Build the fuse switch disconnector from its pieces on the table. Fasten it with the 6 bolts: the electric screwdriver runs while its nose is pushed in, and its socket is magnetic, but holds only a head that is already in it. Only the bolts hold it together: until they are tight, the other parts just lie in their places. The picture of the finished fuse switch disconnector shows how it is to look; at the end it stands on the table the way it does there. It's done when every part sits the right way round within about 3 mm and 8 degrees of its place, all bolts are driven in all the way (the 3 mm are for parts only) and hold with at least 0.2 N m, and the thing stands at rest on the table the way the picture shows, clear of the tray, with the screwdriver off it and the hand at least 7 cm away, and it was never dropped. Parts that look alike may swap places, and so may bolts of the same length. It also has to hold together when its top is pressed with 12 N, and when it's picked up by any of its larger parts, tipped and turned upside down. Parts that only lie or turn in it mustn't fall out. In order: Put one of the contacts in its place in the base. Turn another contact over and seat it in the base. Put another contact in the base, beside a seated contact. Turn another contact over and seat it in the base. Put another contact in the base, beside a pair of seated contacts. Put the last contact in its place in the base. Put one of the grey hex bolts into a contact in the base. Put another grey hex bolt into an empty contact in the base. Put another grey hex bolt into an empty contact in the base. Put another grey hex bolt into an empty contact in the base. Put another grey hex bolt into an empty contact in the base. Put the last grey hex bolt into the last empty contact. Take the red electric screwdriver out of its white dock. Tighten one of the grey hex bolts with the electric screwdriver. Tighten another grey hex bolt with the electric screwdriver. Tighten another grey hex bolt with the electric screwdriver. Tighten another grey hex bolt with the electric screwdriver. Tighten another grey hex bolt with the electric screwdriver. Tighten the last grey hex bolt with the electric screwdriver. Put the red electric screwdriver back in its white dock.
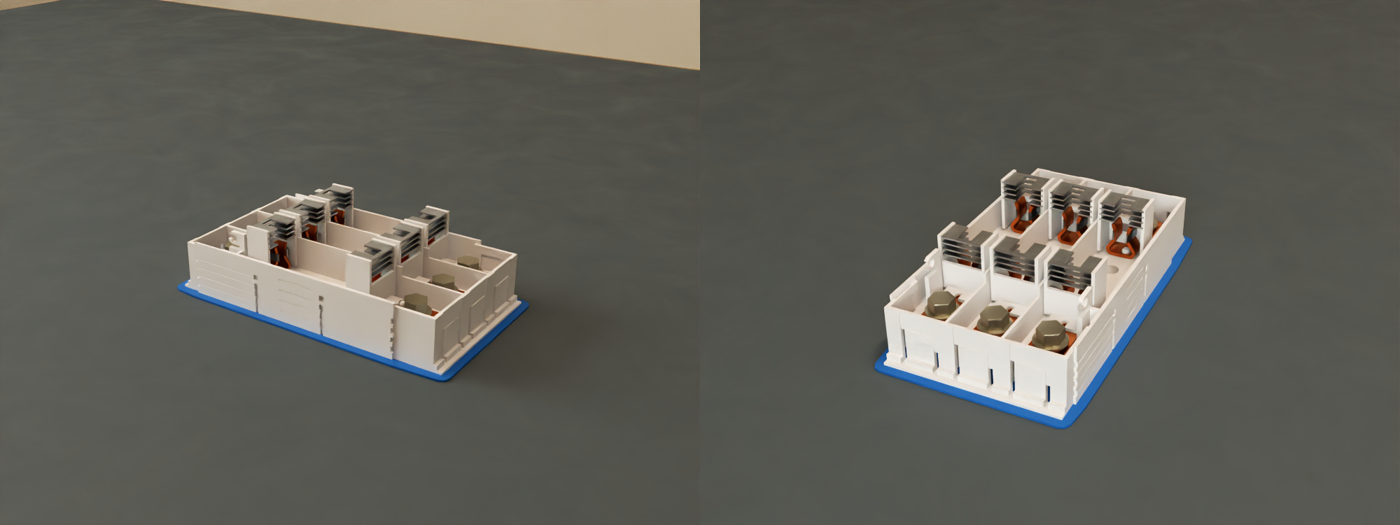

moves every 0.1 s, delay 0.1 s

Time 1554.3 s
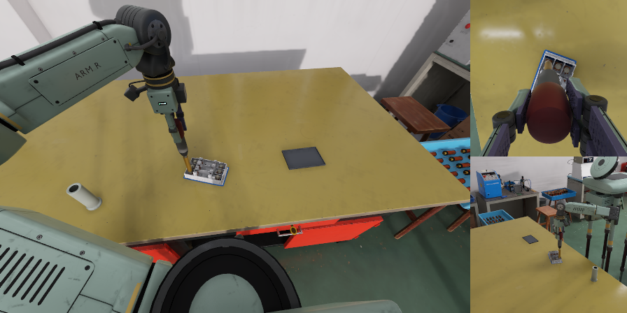C551 R456589348500600500489500599037e413540269

R501502499
R500502500
R500501500
R500498500
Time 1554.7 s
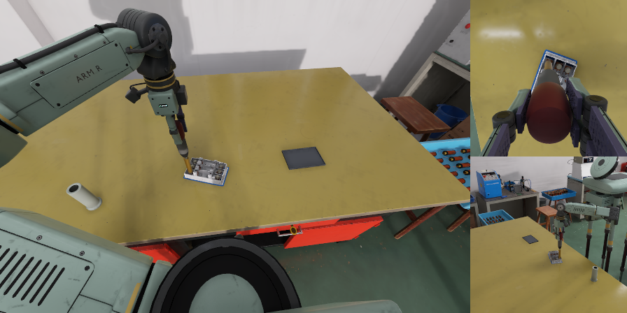C551 R456590348500600500489500599037e413541270

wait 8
R500498500
R500499500
R500501500
R500503500
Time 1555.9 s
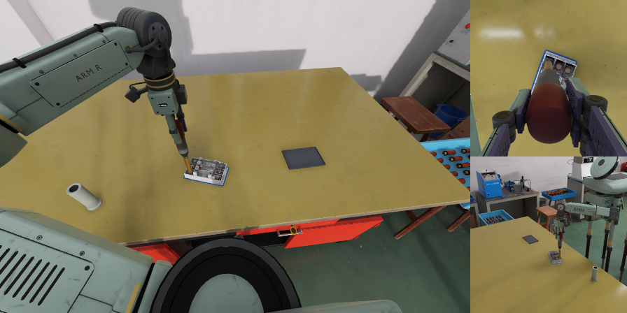C551 R456590348500600500489500599037e413541269

R500504500
hold
hold
hold
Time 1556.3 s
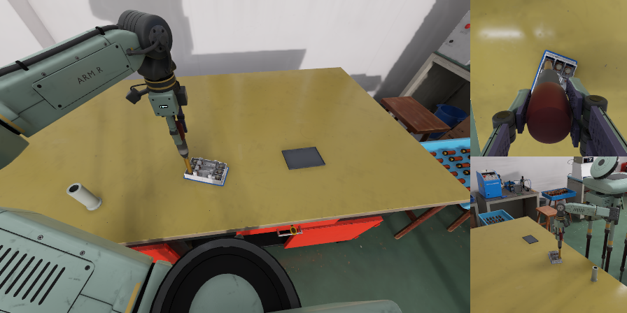C551 R456591348500600500489500599037e413541270

R500503500
hold
hold
hold
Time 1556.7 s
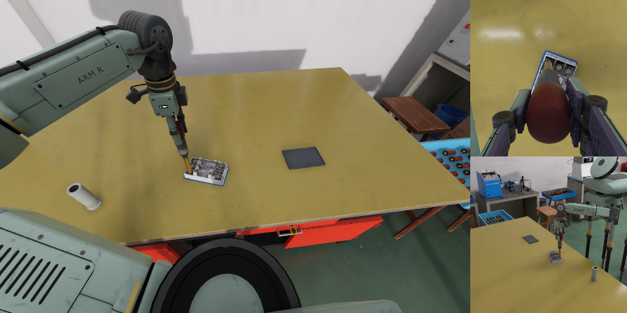C551 R456591348499600500489500599037e413541270

hold
hold
Re488551519
hold
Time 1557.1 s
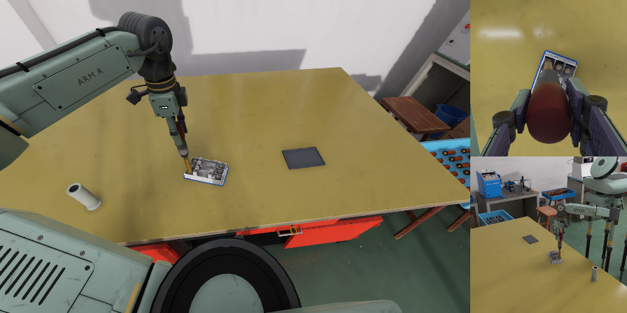C551 R456592348500600500489499599037e413542269

hold
R500501500
R500503500
hold
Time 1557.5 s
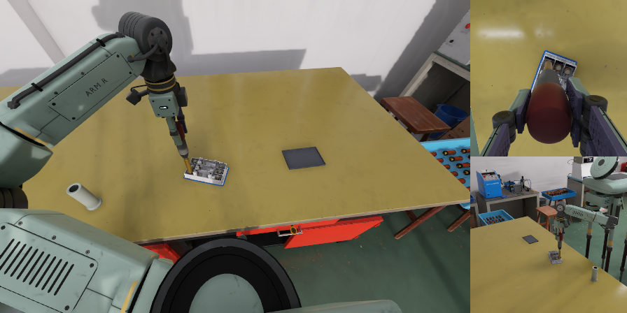C551 R456592348500600500489499599037e410554274

R500503501
R500503500
R500504500
hold
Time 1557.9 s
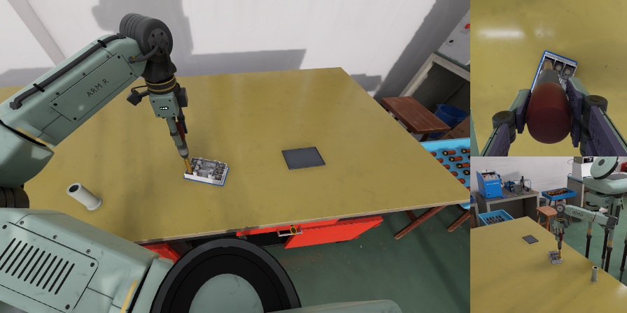C551 R456592348500600500489500599037e410555275

hold
R500504500
hold
hold
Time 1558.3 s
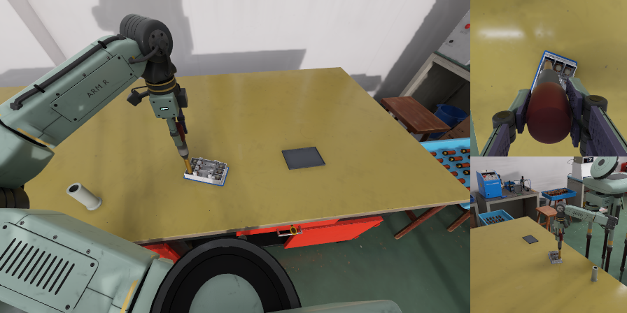C551 R456593348500600500489500599037e410555275

hold
R500504500
hold
hold
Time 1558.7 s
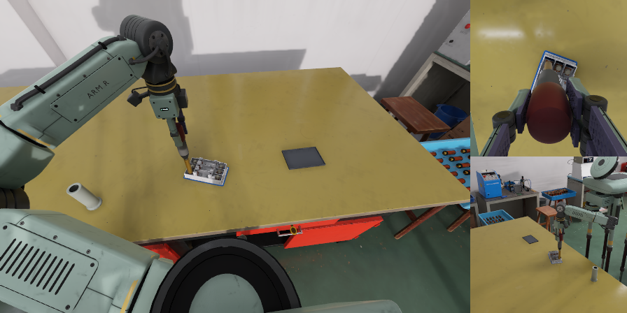C551 R456593348500600500489500599037e410555275

R500504501
hold
hold
R500504500
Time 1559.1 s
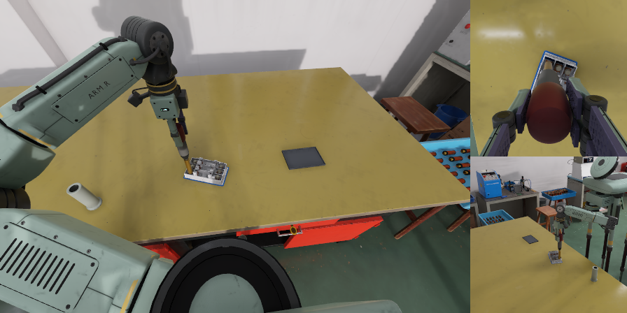C551 R456593349500600500489500599037e410555275

hold
hold
R500504500
hold
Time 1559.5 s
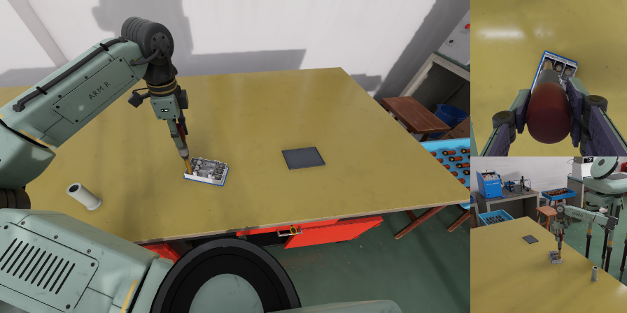C551 R456593348500600500489500599037e410556275

R500504500
hold
hold
hold
